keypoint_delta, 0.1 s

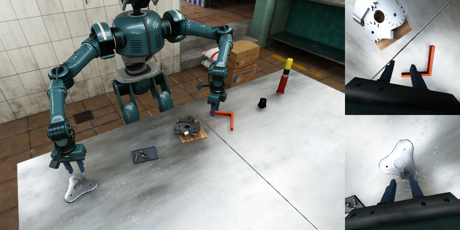R -408 734 594, 0 100 0, -99 0 -12, 34. L 191 699 914, 0 100 0, 49 0 87, 42. Base. Camera 806, -2 62 79, 100 3 0

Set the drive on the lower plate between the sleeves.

R500500500500499500500499500 L548497527495499508505499493 B500500500
